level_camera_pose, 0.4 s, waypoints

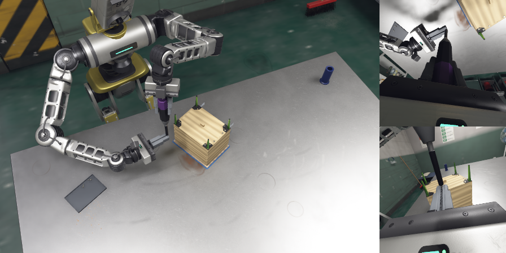R -107 1189 770, 85 1 53, 53 1 -85, 2. L -102 1010 768, -3 95 -30, 99 -1 -12, 34. Base. Camera 2148, -1 82 57, 100 1 0
R473797443585501553553501415002 L475752442497595470599499488034 B500500500

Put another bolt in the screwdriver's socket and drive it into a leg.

R473795443585500553553501415005 L474753442497595470599499488024
